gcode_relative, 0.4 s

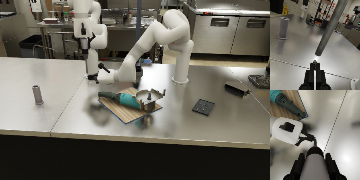R 301 -300 314, 18 7 -98, 31 -95 -1, 37. L 295 -275 107, -4 -99 -11, -94 0 34, 2. Camera 1468 48 674, -88 -3 -48, -5 100 3

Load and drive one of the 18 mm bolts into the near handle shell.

T1 G91 G1 X0.0 Y0.0 Z0.0 A0.0 B0.0 C0.0 S0.0
T2 G91 G1 X0.3 Y-0.8 Z1.0 A0.0 B0.0 C0.0 S0.3
